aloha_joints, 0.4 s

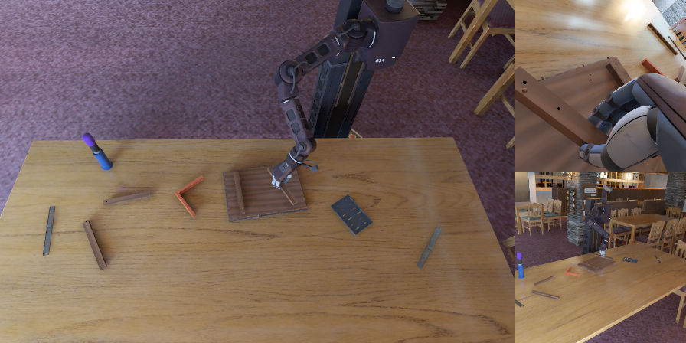R joints 75 74 -106 82 48 -62 105, 438 -541 71, 0 0 -100, 26 -97 0, 17, tips 13 23 105, 20 53 106, 5 53 106, -8 34 51, -18 34 46. Torso joints 669. Base. Camera 1006 -828 1180, -50 16 -85, 28 96 2
[1.315, 1.297, -1.858, 1.430, 0.831, -1.085, 1.828, 0.21, 0.013, 0.023, 0.105, 0.020, 0.053, 0.106, 0.005, 0.053, 0.106, -0.008, 0.034, 0.051, -0.018, 0.034, 0.046, 0.669, 0.000, 0.000, 0.000]

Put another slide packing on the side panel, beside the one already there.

[1.259, 1.246, -1.810, 1.063, 1.007, -1.070, 1.762, 0.02, 0.013, 0.028, 0.104, 0.020, 0.049, 0.105, 0.005, 0.050, 0.105, -0.008, 0.034, 0.051, -0.018, 0.034, 0.046, 0.669, 0.000, 0.000, 0.000]
